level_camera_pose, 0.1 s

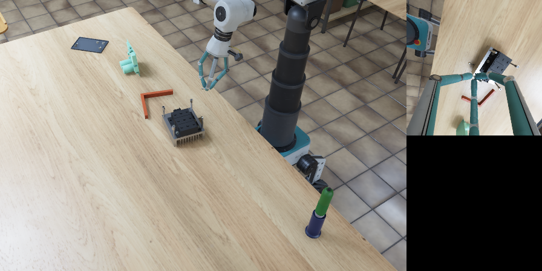R 28 982 1192, -22 97 -8, -90 -23 -37, 6, tips 0 -11 199, 8 4 198, -7 4 199. Base. Camera 1141, 1 72 69, 100 -1 0
R507745548478597492410477463006t500500500i500500500m500500500 B500500500

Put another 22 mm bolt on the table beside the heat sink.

R506746549479597492410477463000t500503499i497498499m503498499 B500523500
